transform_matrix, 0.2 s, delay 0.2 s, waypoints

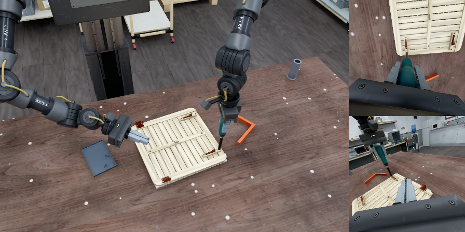R 536 33 153, 56 80 -23, 82 -57 0, 2. L 575 317 176, 0 0 -100, -98 22 0, 34. Base. Camera 1189 -86 1007, -63 22 -74, 32 95 1
right matrix: 0.128 0.818 0.560 0.536 0.188 -0.575 0.796 0.033 0.974 0.003 -0.227 0.153; gripper: 0.002
left matrix: -0.218 -0.976 0.004 0.575 -0.976 0.218 0.000 0.317 -0.001 -0.004 -1.000 0.176; gripper: 0.034
base: 0.000 0.000 0.000

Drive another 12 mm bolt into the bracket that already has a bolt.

right matrix: 0.133 0.817 0.561 0.536 0.184 -0.577 0.796 0.033 0.974 -0.003 -0.227 0.154; gripper: 0.003
left matrix: -0.227 -0.974 0.002 0.575 -0.974 0.227 0.000 0.317 0.000 -0.002 -1.000 0.183; gripper: 0.000
